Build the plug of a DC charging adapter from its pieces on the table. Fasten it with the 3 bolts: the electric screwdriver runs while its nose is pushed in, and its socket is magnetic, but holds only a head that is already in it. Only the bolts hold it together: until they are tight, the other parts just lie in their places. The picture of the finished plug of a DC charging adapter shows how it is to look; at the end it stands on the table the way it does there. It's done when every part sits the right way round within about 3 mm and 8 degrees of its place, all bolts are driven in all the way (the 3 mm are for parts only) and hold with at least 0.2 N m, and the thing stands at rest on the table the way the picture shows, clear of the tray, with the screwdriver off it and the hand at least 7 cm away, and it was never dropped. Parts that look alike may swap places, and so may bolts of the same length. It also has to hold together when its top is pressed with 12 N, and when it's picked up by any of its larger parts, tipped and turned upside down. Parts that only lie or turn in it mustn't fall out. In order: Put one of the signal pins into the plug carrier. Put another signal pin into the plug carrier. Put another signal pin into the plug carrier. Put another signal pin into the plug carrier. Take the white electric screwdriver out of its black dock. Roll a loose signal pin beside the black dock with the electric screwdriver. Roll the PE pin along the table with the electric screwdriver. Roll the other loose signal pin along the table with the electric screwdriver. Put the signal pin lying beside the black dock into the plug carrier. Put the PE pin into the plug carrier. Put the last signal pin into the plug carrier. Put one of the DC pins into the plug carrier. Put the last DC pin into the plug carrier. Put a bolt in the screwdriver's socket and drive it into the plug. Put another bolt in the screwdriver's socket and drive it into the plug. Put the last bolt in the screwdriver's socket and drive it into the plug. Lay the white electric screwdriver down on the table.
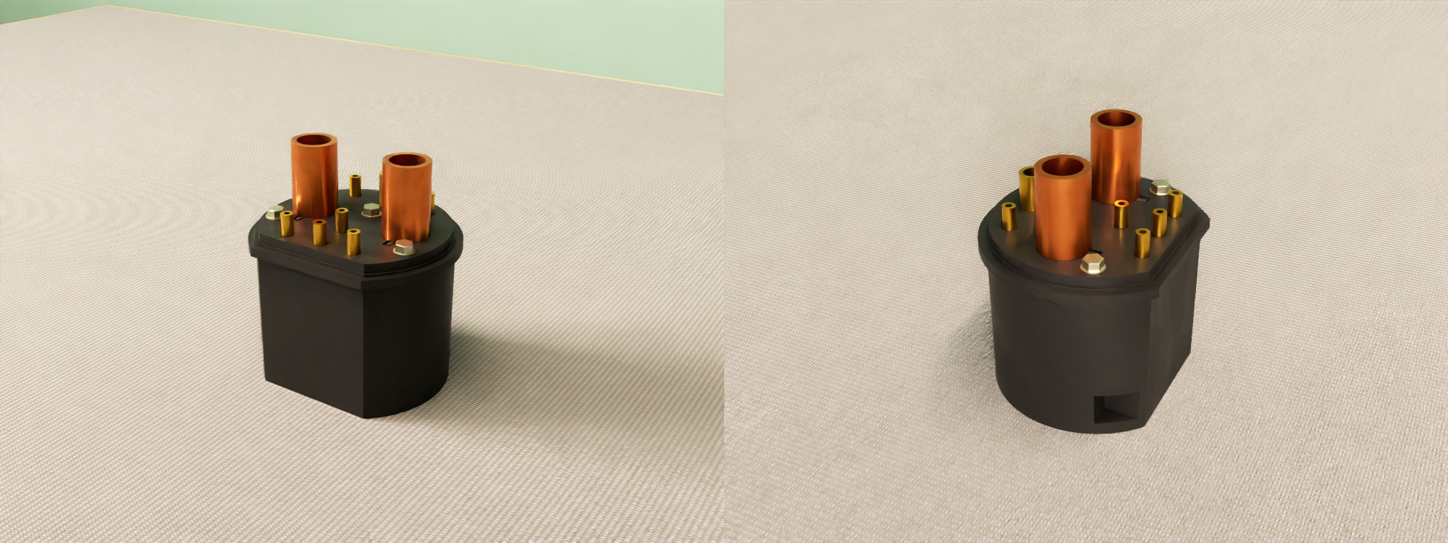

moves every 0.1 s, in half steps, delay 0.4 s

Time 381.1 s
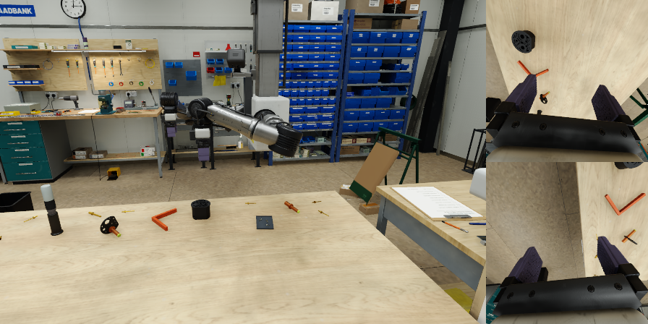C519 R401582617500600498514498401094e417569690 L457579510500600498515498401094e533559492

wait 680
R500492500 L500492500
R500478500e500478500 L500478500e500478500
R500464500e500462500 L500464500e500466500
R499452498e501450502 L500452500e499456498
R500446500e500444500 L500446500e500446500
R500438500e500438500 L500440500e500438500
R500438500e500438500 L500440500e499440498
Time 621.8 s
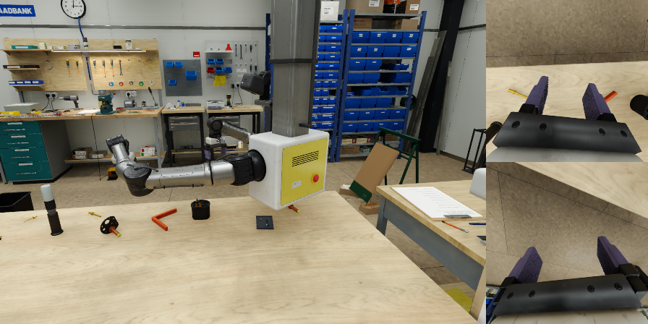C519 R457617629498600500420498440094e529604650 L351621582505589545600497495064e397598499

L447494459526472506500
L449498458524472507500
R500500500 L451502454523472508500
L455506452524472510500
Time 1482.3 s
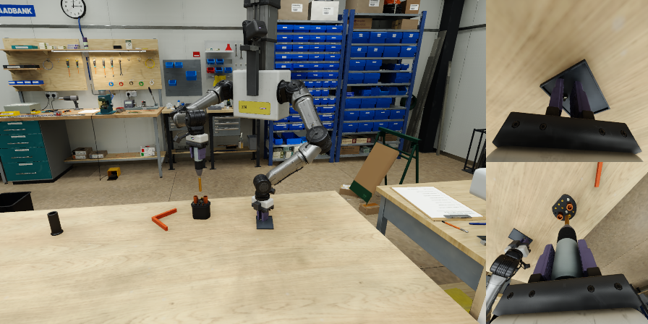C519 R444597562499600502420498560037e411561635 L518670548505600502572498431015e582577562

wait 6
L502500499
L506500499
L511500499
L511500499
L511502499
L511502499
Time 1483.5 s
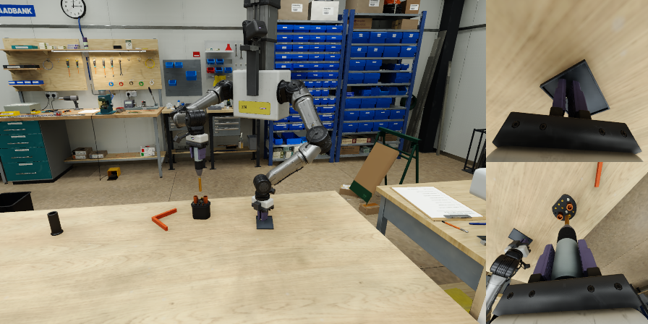C519 R444597562499600502420498560037e411561635 L519670548505600502572498431009e582577562

L511502499
L511502499
hold
hold
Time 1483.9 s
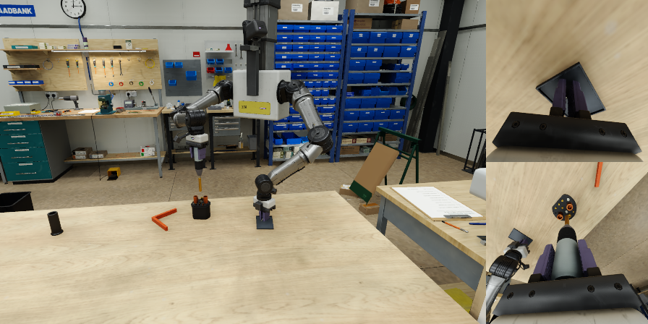C519 R444597562499600502420498560037e411561635 L521670547505600502572498431009e584576562

hold
hold
hold
L500502500500500500505
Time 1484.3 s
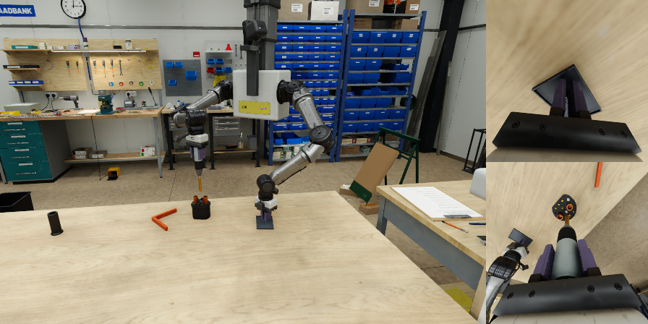C519 R444597562499600502420498560037e411561635 L522670547505600502572498431009e585576562

hold
hold
hold
hold
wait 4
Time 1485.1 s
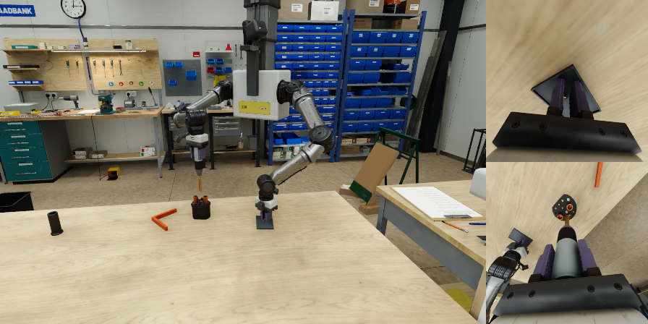C519 R444597562499600502420498560037e411561635 L523670547505600502572498431014e585576562

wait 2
L499498503500500500506
L499492503
L498486501
L497482499
L497484499
L500492500
L500498500
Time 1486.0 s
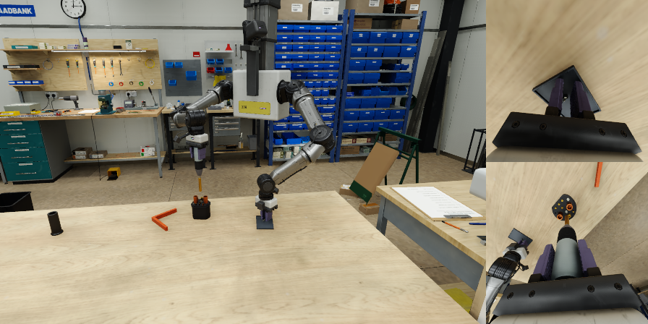C519 R444598562499600502420498560037e411561635 L523669547505600501572497431018e586576562

hold
hold
hold
hold
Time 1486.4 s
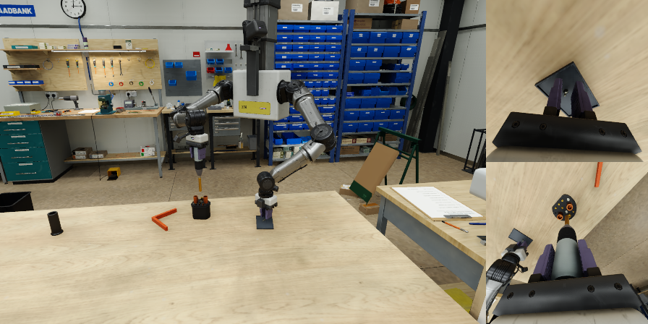C519 R444597562499600502420498560037e411561635 L522666548505600502572497431019e587574562

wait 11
L499500498500500500497
L493498492497498504500
L486494483492496507507
L478492473488496511500
L471492468485494515500
L476500474486494512500
L488512486
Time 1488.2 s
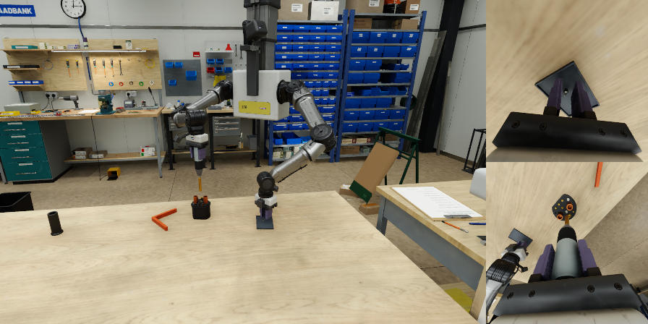C519 R444597562499600502420498560037e411561635 L522666547504600501573498431019e586574562

L497514495
L499508498
hold
hold
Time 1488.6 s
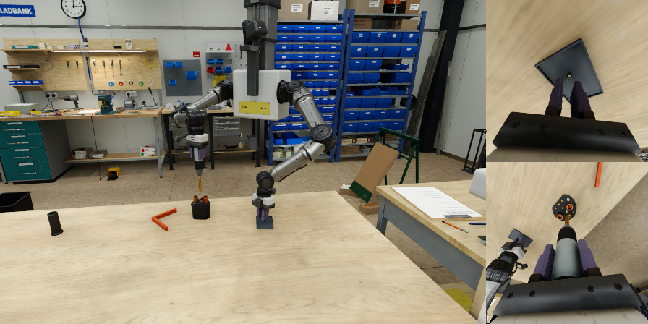C519 R444597562499600502420498560037e411561635 L517665541495600492576498435016e586575562

hold
hold
hold
hold
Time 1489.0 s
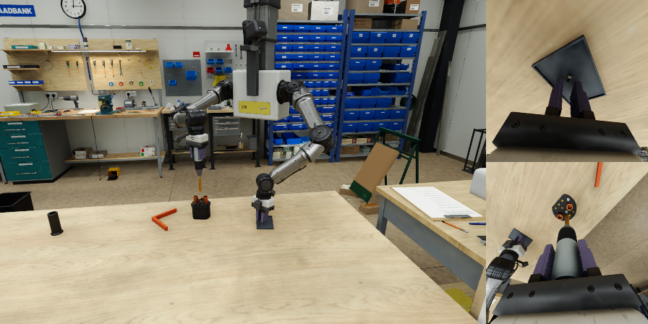C519 R444597562499600502420498560037e411561635 L516667541495599491576498435016e585576562

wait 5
L500500500500500500497
L499500498498502501500
L501504497498504501507
L502506499500504500500
L502508499500504500500
L500506500
L500506500
hold
hold
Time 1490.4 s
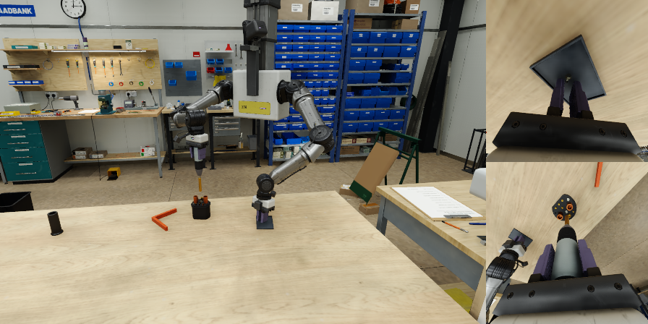C519 R444597562499600502420498560037e411561635 L517668541495599490574498433013e585576562

hold
hold
hold
hold
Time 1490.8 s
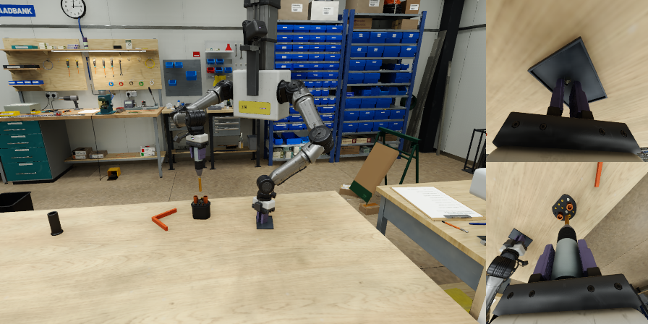C519 R444597562499600502420498560037e411561635 L517669541494599490574498432013e585577563

L499500498500500500487
hold
L500500500
hold
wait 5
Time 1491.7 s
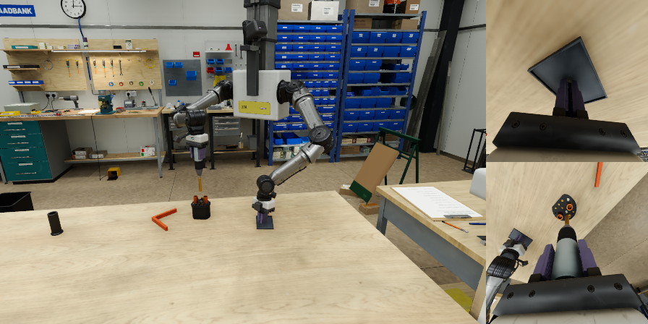C519 R444597562499600502420498560037e411561635 L517669541494599490574498432003e585577563

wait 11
L499496498
L499484498
L498468501502500499500
L496448505505494497500
L491444512511488491500
L484460520517482486500
L474480528522476483500
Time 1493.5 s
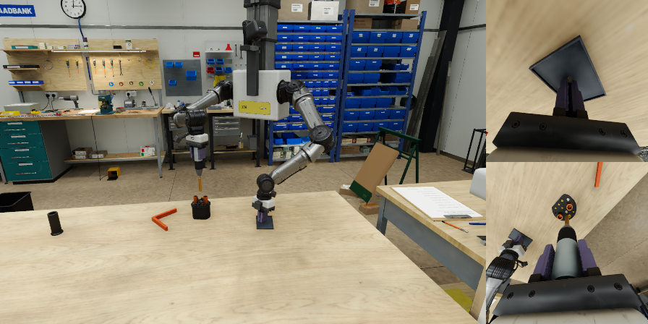C519 R444598562499600502420498560037e411561635 L517667541494599490574498432003e585576562

L474486531523474485500
L475486530523474485500
L476486532524476486500
L474486531525476488500
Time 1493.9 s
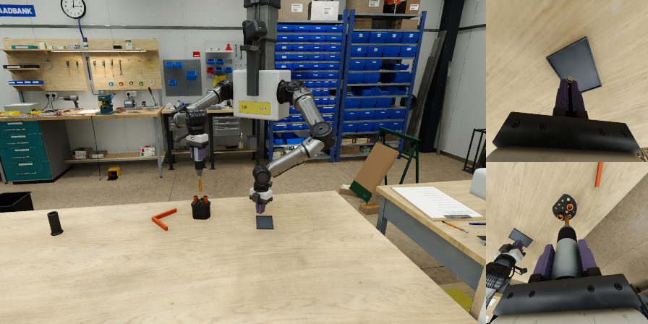C519 R444597562499600502420498560037e411561635 L515657544502600500580498440003e585572560

L474488531525474488500
L475488530526474490500
L475488530527474492500
L473490526526474493500
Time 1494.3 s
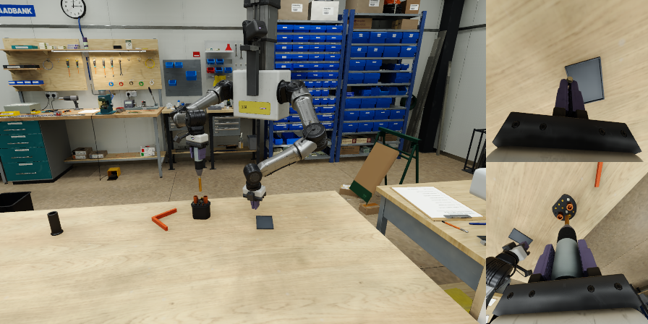C519 R444597562499600502420498560037e411561635 L509654551512597519590498456003e577573559

L473492526525474495500
L472492527526474497500
L473494526526472497500
L470494524524472498500
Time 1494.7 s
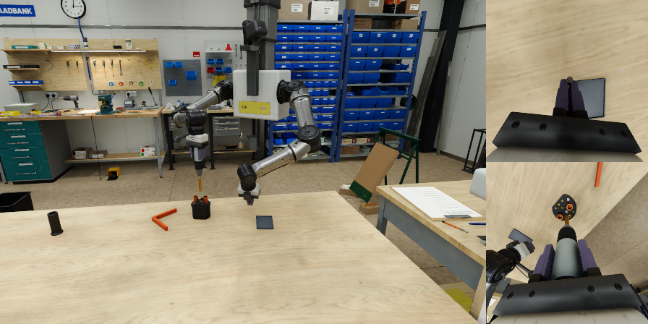C519 R444597562499600502420498560037e411561635 L504652557513591540597498474003e570575560

L470494524525470500500
L471494523524470502500
L470496524523470503500
L469498522523470503500
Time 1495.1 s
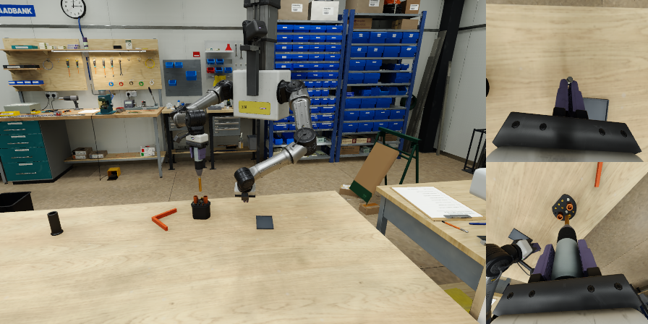C519 R444597562499600502420498560037e411561635 L498650563505581559600498494003e566579562

L466498521521470504500
R504496503 L469500518520470507500
R511492508500504500500 L468502516520468507500
R526484518500508500500 L468504516520468507500
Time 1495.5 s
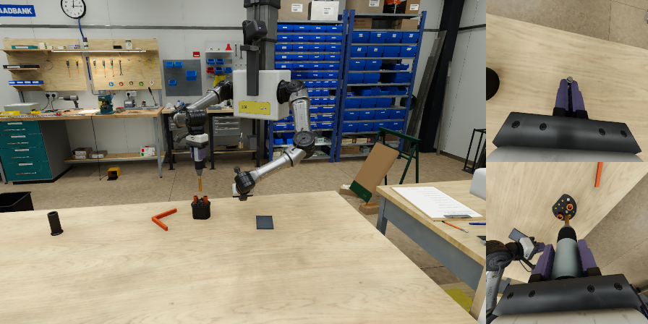C519 R444597562499600502420498560037e411561635 L492649569490569572599498516003e565583565

R544476530500512500500e494490501 L466502517519468510500e512522516
R561474539500516500500e490480499 L468502516518468511500
R572480547500520500500e493474495 L469502515516468512500
R576490549502520499500e502486495 L469504515516468512500
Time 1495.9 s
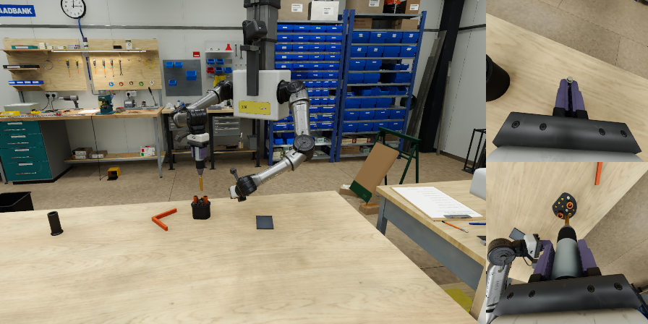C519 R446597563499600502422498562037e411561635 L485650573470556577592498538003e566588569

R572504547502520499500 L468504513516468512500
R561514539500518500500 L470504512514472513500
R541512528500512500500e507506496 L480502509510480510500
R523506517502506499500 L489502504506488506500
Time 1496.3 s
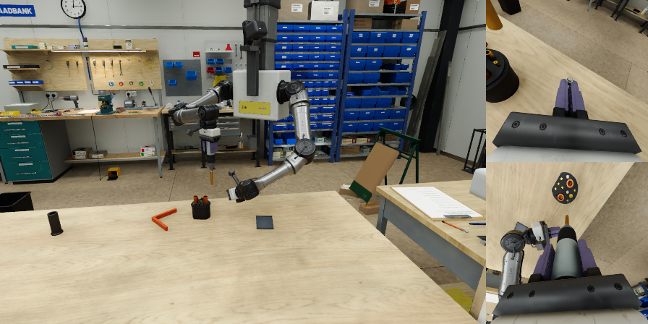C519 R460592572499600501430498571037e410558635 L478650576448543574581498559003e569594573

L493500499502494503500
hold
hold
hold
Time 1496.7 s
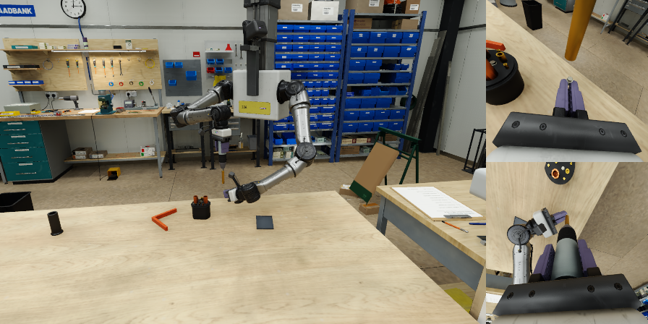C519 R471595579500600502438498579037e412560634 L473651579432532566569497572003e571600579

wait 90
R501504502
R501516502498500501500
R501524502e499506503
R503524501
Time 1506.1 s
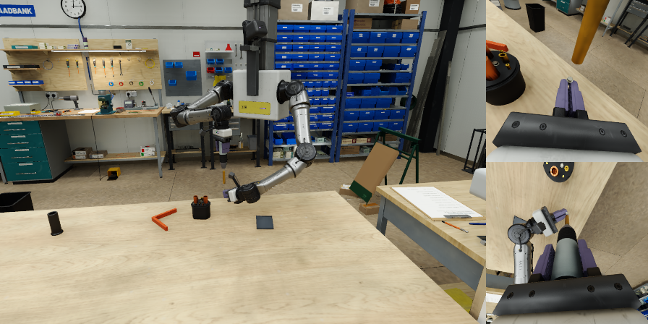C519 R472595580500600502438498579037e412560634 L472651579431531565568498573003e571601580

R499520498
R499516498
R499508498
hold
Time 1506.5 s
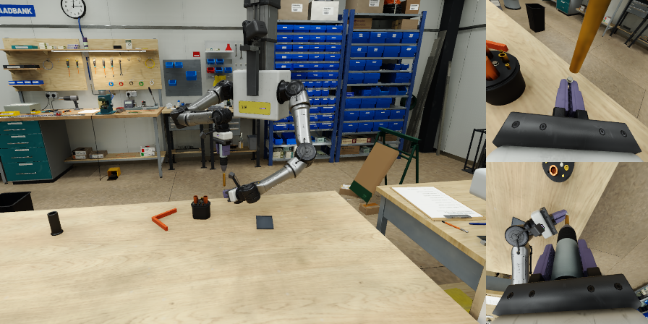C519 R472599580499600502439498579037e412562635 L472651579431531565568498573003e571601580

hold
hold
hold
hold
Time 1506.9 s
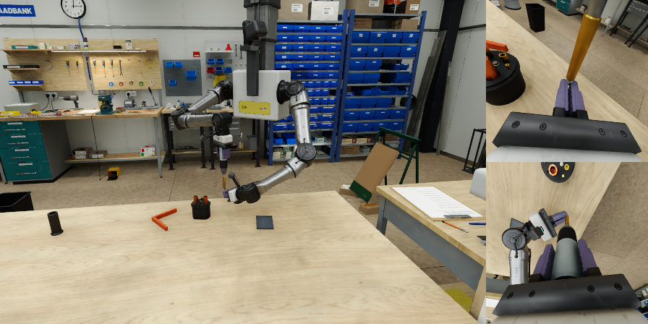C519 R472603580499600502439498579037e412563635 L472651579431531565568498573003e571601580

hold
R501496502
hold
R498498501
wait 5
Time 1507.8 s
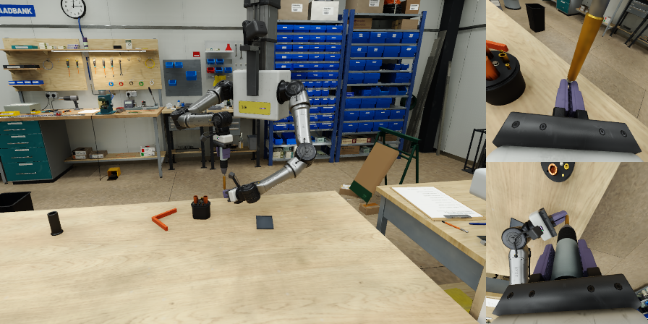C519 R472603580499600502438498579037e412563635 L472651579431531565568498573003e571601580

R500498500
R502500499
R502502499
R500504500
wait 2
L499496498500500500500
hold
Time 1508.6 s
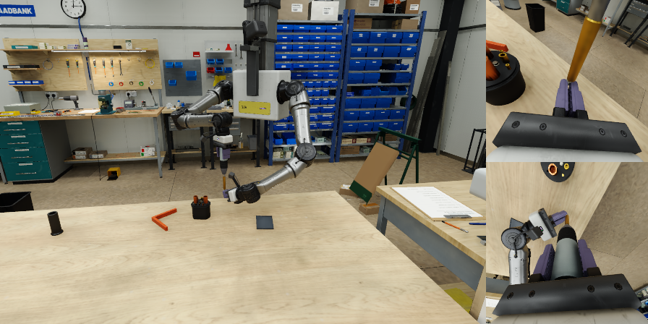C519 R472603580499600502439498579037e412564635 L472651579431531565568498573003e571601580

R500500500
L500498500
hold
R500500500500494500500
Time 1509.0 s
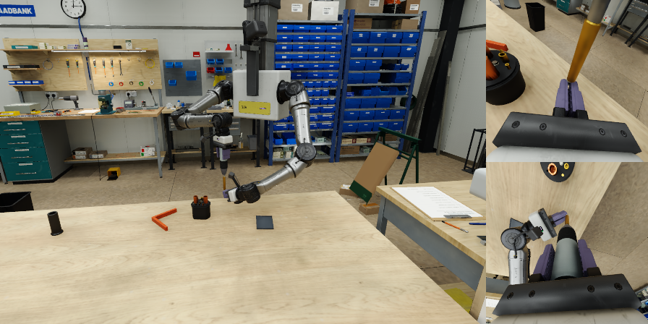C519 R472603580500600502439499579037e412564636 L472651579431531565568498573003e571601580

R500500500500488500500
R500500500500484500500
R500500500500480500500
R500500500500476500500
R499500498500476500500
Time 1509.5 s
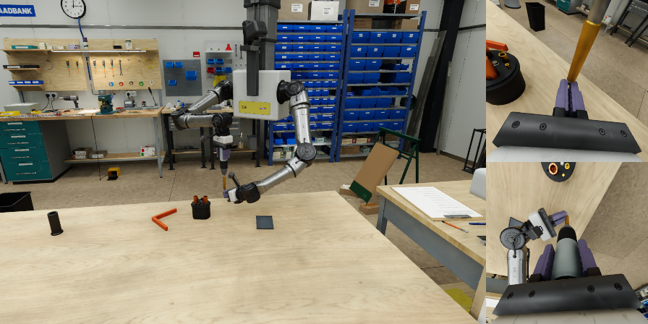C519 R472603580499600501436498577037e412564636 L472651579431531565568498573003e571600580

R499500498500476500500
R500500500498476501500
R500500500498476501500
R500500500500480500500
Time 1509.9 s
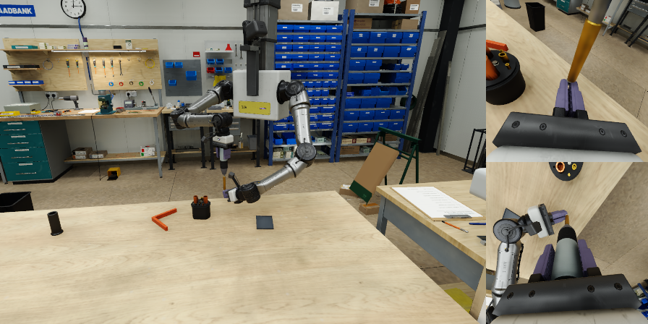C519 R472603580499600501425498566037e412563635 L472651579431531565568498573003e571600580

R500500500500484500500
R500500500500488500500
hold
hold
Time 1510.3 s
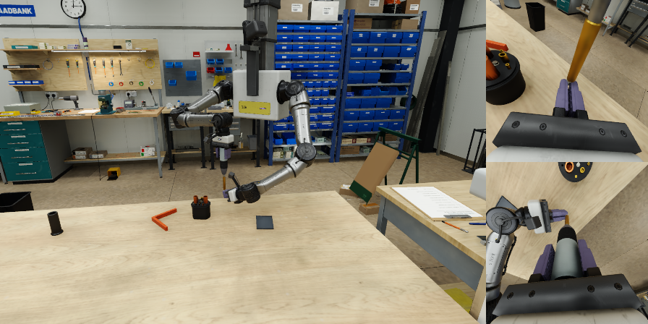C519 R472603581499600501414498552037e411561635 L472651579431531565568498573003e571600580

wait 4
R500500500500496500500
R500500500500492500500
R499500498500486500500
R499500498500482500500
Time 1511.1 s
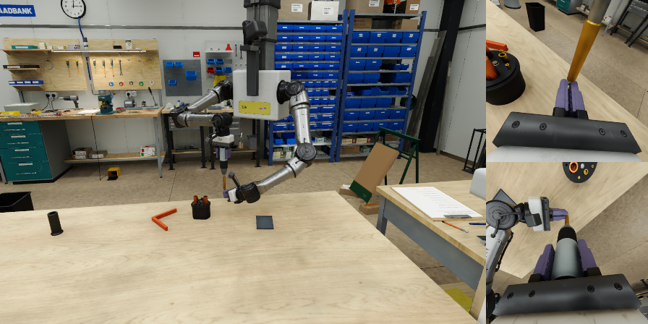C519 R472603581499600501411498546037e411561635 L472651579431531565568498573003e571600580

R500500500500478500500
R500500500500476500500
R500500500500476500500
R500500500500476500500
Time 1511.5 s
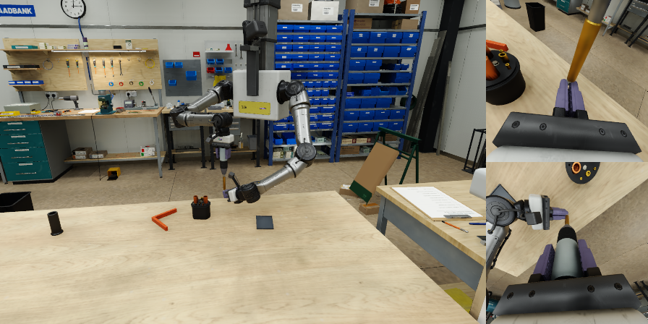C519 R472603581499600501408498539037e411561635 L472651579431531565568498573003e571600580

R500500500500476500500
R500500500500478500500
R500500500500482500500
R499500498500486500500
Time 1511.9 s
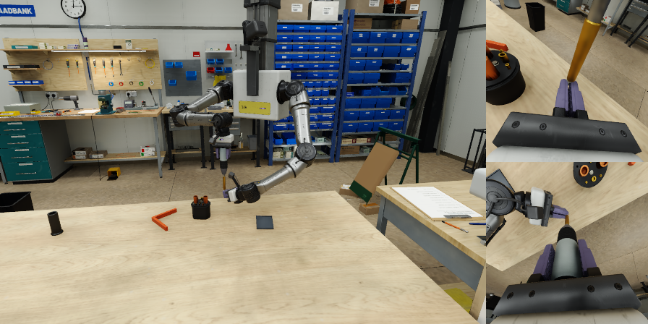C519 R472603581498600501402498522037e411560635 L472651579431531565568498573003e571600580

R499500498500490500500
hold
R500500500
hold
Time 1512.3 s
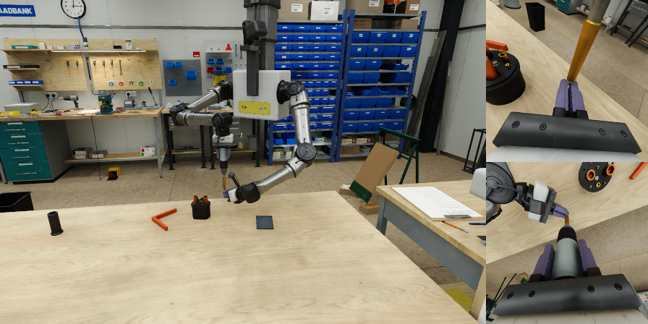C519 R472603581498600500400498507037e411559635 L472651579431531565568498573003e571600580

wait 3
R500500500500494500500
R500500500500488500500
R499500498500482500500
R499500498500480500500
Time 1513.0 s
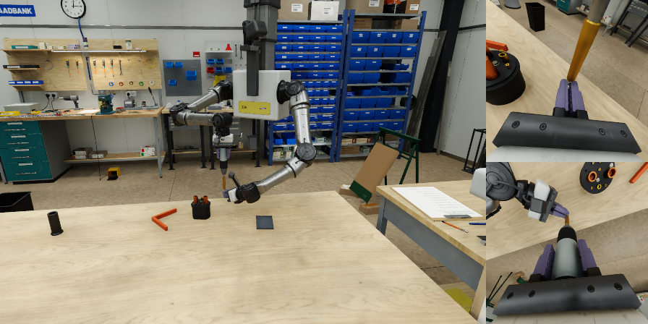C519 R472603581498600500400498504037e410558635 L472651579431531565568498573003e571600580

R500498500500478500500
R502498499500476500500
R500498500500476500500
R500500500499476498500
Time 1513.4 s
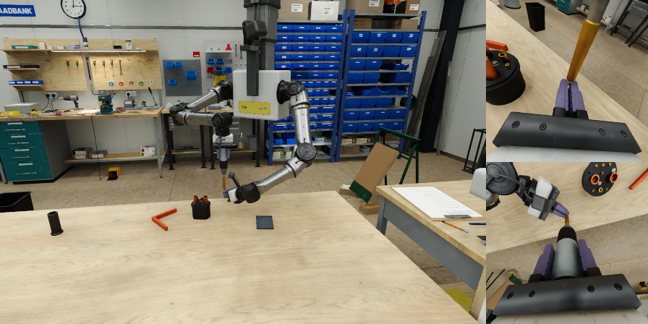C519 R471603581498600500400498494037e410558634 L472651579431531565568498573003e571600580

R500500500499476498500
R500498500502478499500
R502498499502484499500
R502498499500490500500
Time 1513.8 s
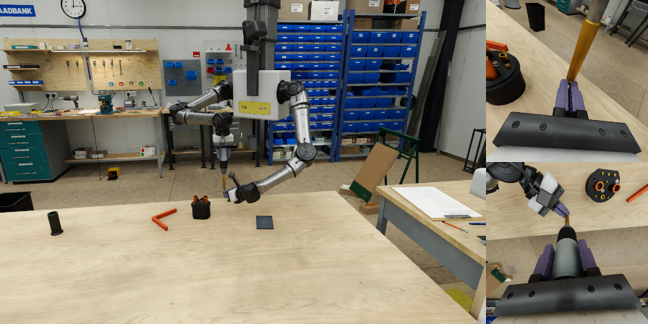C519 R471603581498600499403498476037e410557634 L472651579431531565568498573003e571600580

hold
R500498500499498498500
hold
hold
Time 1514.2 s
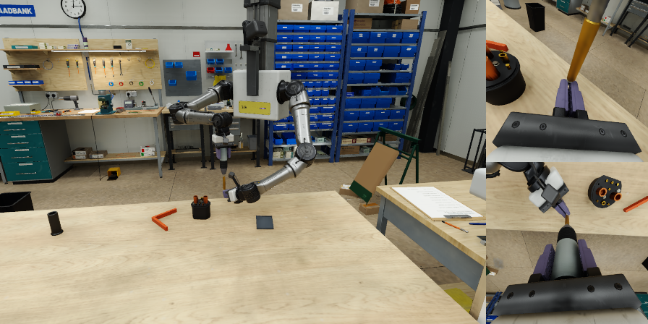C519 R471603581498600500407498463037e410556634 L472651579431531565568498573003e571600580

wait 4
R500494500
R500486500
R499478498
R499472498
R500472500
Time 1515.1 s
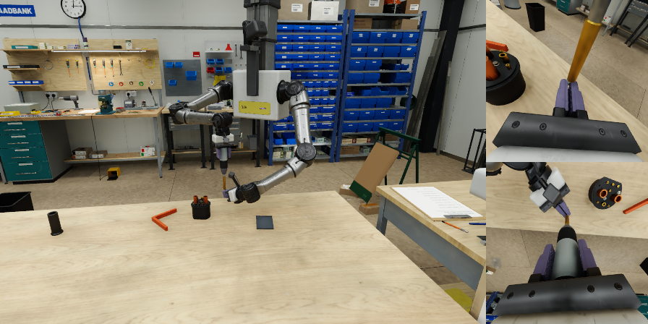C519 R471603581499600499408498461037e410556634 L472651579431531565568498573003e571600580

R499478498 L500502500
R499486498
hold
hold
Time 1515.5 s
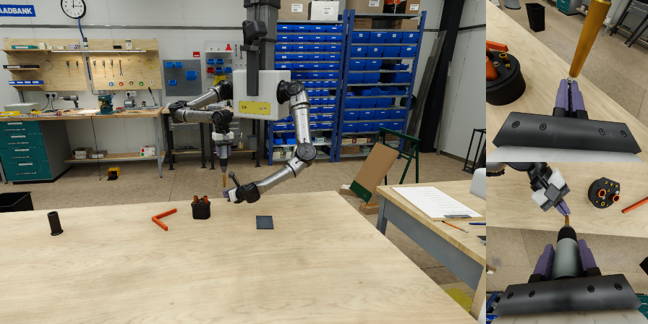C519 R471600581499600499408498461037e410554634 L472651579431531565568498573003e571600580

hold
hold
hold
hold
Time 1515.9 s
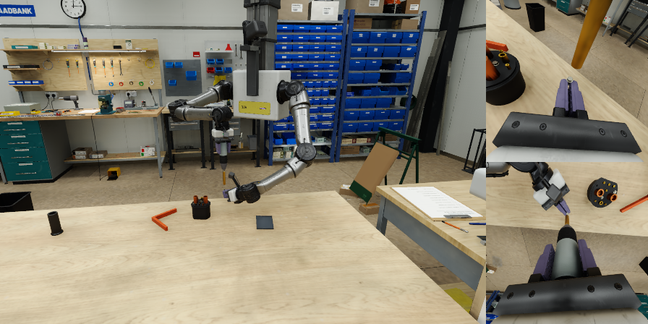C519 R471597581499600499408499461037e409553634 L472651579431531565568498573003e571601580

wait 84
R500502500
R498510501
R498516501
R497518499
R499518498
R500514500
R502508499 L501498497
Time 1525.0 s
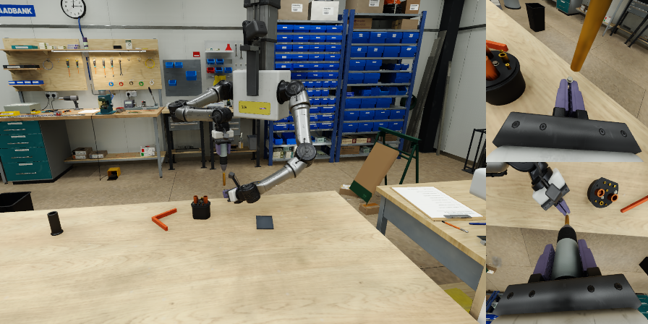C519 R471599581499600499408498461037e409553634 L472651579431531565568498573003e571601580

R500502500
hold
hold
hold
